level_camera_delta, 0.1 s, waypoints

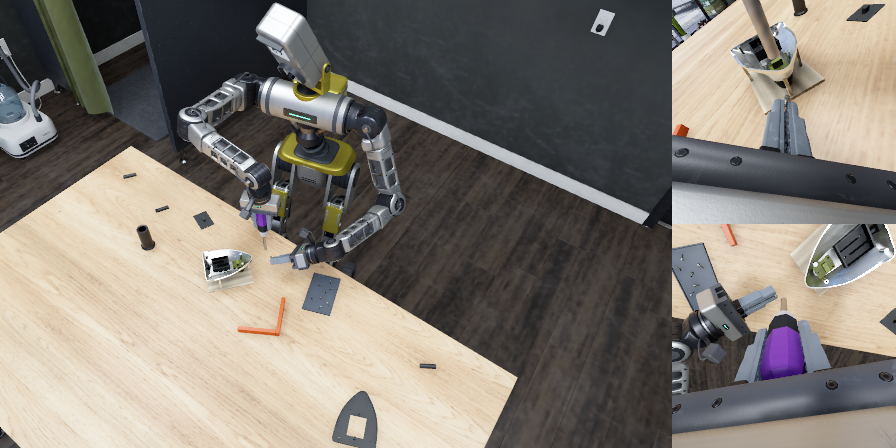R -164 1216 1014, 1 100 0, -98 1 17, 32. L -135 1392 1003, -94 35 1, 20 51 84, 2. Base. Camera 2222, 4 76 64, 100 -5 0

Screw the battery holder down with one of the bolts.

R500499499500501500490 L491497506533489510503 B500500500
